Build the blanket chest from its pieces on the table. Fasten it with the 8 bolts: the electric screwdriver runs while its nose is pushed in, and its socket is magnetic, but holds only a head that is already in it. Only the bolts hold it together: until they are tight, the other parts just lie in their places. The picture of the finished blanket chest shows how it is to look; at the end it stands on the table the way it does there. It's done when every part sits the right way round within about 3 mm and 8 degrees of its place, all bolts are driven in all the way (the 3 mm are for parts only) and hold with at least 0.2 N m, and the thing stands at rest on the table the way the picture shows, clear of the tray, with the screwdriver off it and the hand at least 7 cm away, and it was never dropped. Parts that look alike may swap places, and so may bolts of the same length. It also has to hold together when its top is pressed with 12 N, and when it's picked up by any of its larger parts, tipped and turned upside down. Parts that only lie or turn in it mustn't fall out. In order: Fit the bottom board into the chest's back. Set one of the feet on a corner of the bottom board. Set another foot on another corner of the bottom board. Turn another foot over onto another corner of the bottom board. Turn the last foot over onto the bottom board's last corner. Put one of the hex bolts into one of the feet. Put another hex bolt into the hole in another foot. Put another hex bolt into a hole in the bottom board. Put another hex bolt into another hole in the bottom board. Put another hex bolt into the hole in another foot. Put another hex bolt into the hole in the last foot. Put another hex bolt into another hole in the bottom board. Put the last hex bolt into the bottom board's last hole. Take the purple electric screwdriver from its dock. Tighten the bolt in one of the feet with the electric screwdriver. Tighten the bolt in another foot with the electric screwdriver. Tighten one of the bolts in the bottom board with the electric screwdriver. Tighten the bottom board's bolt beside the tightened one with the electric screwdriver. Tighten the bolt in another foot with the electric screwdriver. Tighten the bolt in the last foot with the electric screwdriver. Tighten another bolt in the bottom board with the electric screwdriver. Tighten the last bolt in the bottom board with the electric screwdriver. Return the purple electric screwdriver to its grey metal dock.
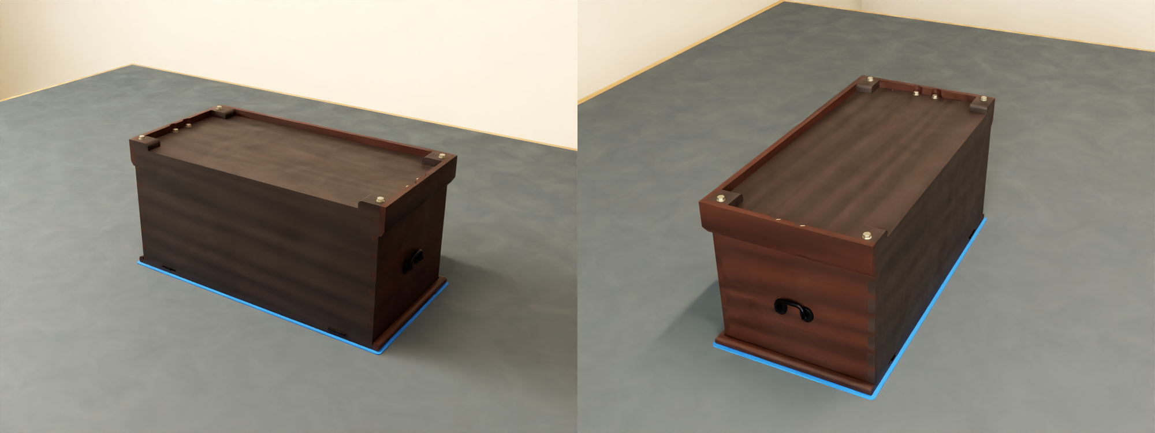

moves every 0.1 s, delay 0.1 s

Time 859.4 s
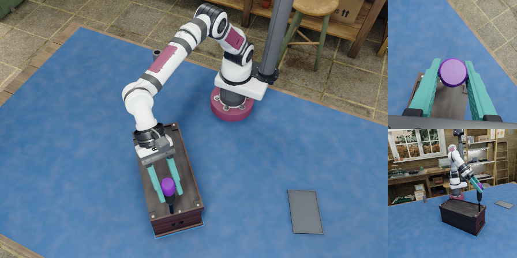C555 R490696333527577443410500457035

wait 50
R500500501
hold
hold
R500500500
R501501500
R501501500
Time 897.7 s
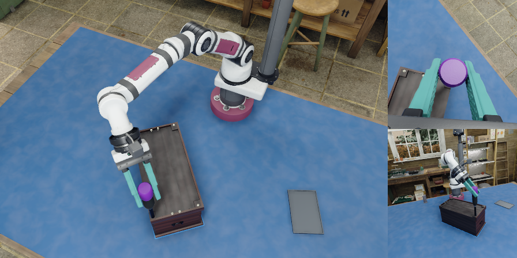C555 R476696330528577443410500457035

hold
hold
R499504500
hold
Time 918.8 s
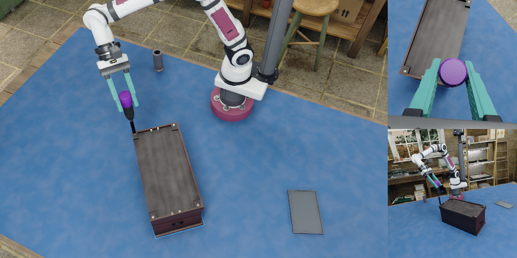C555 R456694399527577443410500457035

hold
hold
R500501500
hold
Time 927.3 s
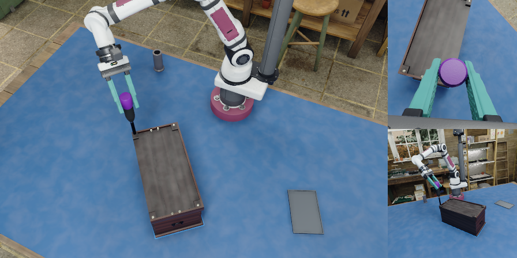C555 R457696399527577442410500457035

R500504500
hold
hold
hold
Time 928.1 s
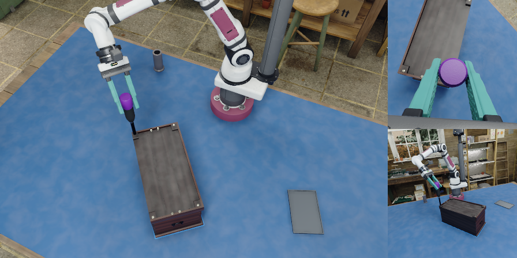C555 R456697399527577442410500457035

hold
hold
hold
R500504500
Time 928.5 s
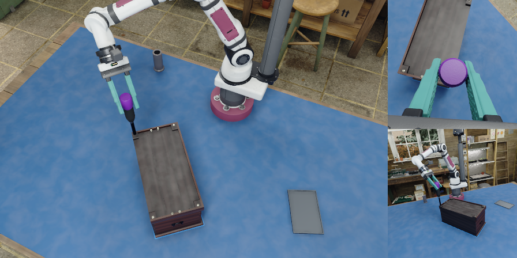C555 R456697399527577442410500457035

hold
hold
hold
hold
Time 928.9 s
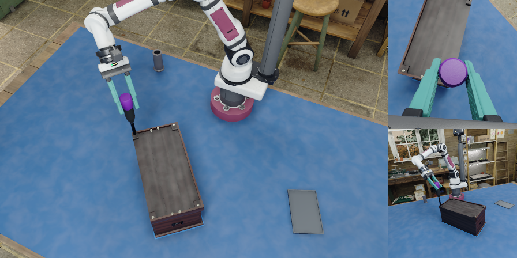C555 R456697399527577442410500457035

R501503500
hold
hold
R500504500
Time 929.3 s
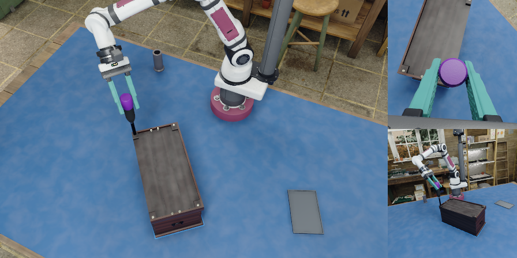C555 R457697399527577442410499457035

hold
R500503500
hold
hold
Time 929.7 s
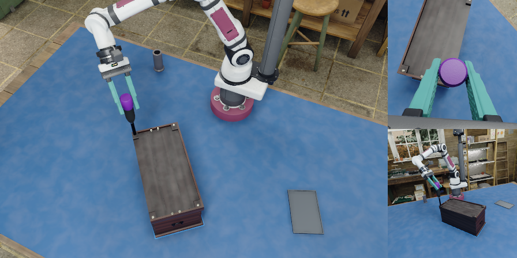C555 R457697399527577442410500457035

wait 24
R500496500
R501485500
R509483503
R521487506
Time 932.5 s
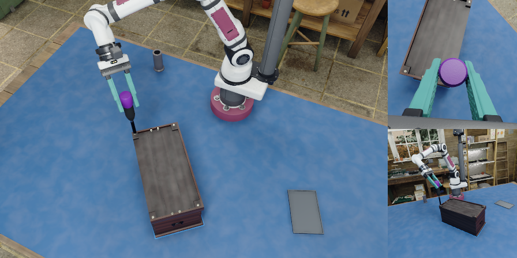C555 R458693400527578443410500457035

R527495508
R527501507
R519504505
R511506504
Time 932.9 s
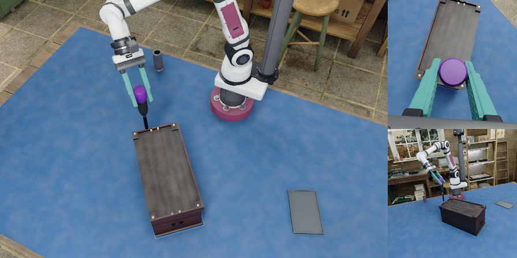C555 R468693402526577442409500458035

R505505503
R502502501
hold
hold
hold
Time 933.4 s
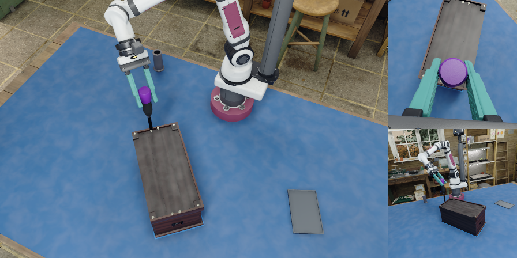C555 R470694403527577443410500457035

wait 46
R500500500
R499502500
R499504500
R500504501
R500502501
hold
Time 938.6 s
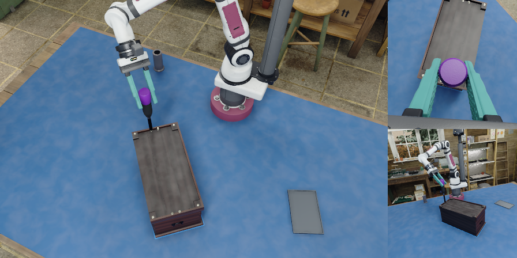C555 R470696403527577443410500457035

R500500500
hold
R500500500
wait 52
R500500500
hold
R500501500
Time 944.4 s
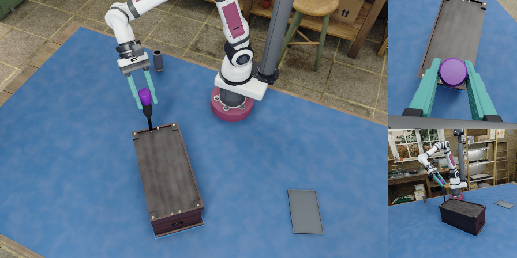C555 R470696403527577443410500457035

hold
hold
R500501500
R500502500
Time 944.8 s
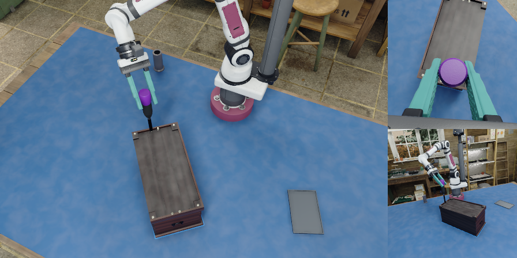C555 R470696403527577443410500457035

hold
hold
hold
hold
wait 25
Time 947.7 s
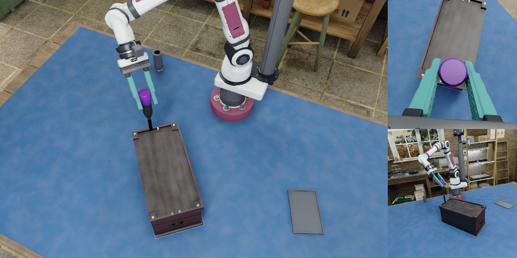C555 R470696403527577443410500457035

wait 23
R500502500
R500503500
R500504500
R500505500
R500506500
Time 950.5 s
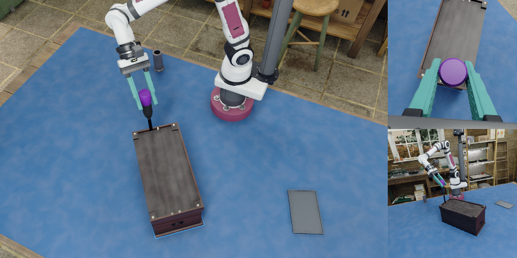C555 R469697403527577443410500457035

hold
hold
hold
hold
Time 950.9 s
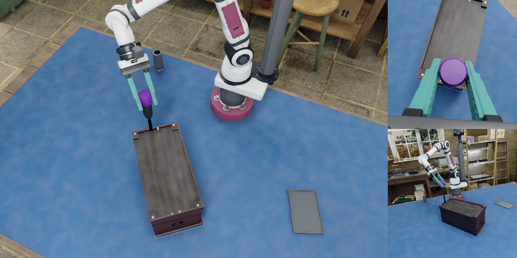C555 R469698403527577443410500457035

hold
hold
R500503500
hold
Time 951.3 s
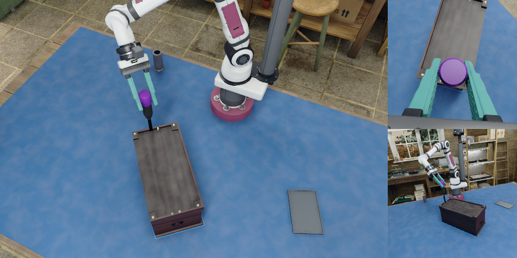C555 R469698403527577443410500457035

R500503500
hold
R500503500
hold
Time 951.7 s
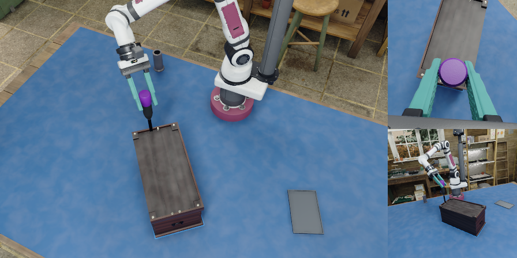C555 R469698403527577443410500457035

R500503500
hold
R500504500
hold
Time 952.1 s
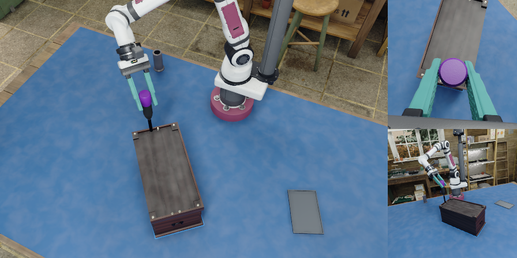C555 R469698403527577443410500457035

hold
hold
hold
R501503500
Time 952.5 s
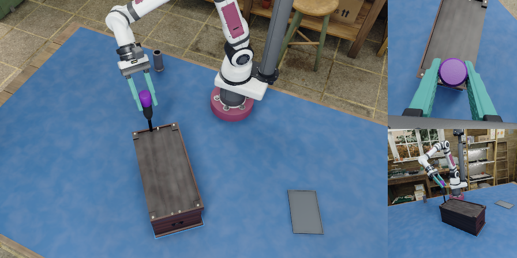C555 R469698403527577442410500457035

hold
R500503500
hold
hold
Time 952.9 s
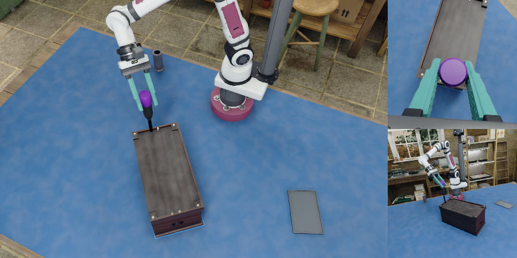C555 R469698403527577442410500457035

R500503499
hold
hold
R500503500
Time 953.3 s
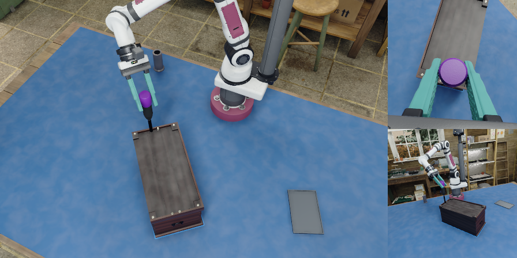C555 R469699403527577443410500457035

hold
R500503500
hold
R500503500
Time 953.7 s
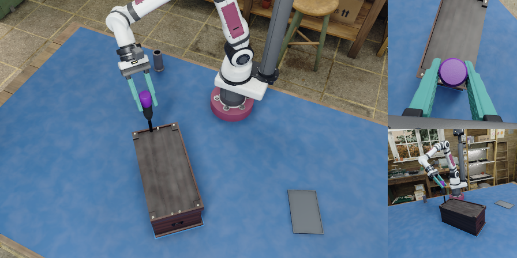C555 R469699403527577443410500457035

hold
hold
hold
hold
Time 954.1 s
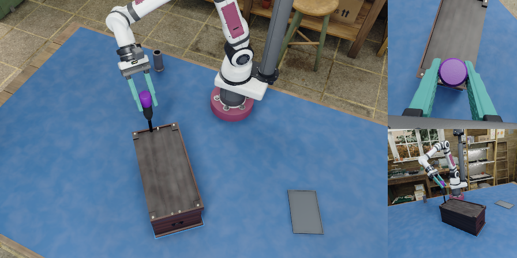C555 R469699403527577443410500457035

hold
hold
hold
hold
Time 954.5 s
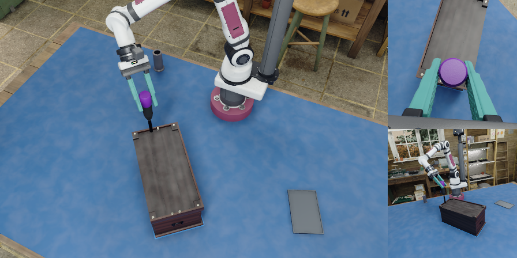C555 R469699403527577443410500457035

hold
hold
hold
hold
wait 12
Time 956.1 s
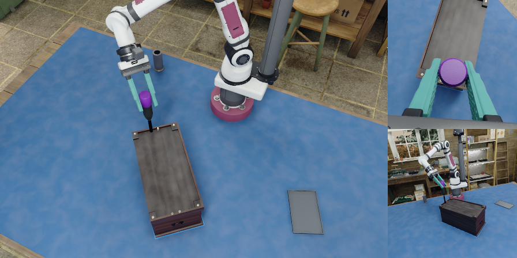C555 R469699403527577443410500457035

hold
hold
hold
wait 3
R500497500
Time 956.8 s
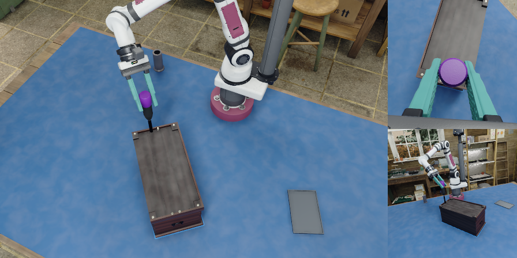C555 R469699403527577443410500457035

R500488501
R502482501
R506479502
R510487502
